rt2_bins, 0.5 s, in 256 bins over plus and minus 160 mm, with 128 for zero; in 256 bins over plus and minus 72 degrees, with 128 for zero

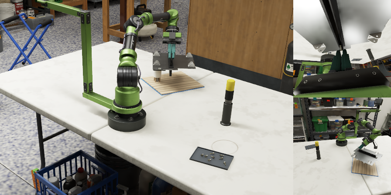R 432 94 939, -44 -36 -82, 63 -77 0, 7. Camera -1131 -1054 1618, 69 58 -43, 65 -76 3

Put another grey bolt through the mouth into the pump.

0 127 127 121 129 127 130 255
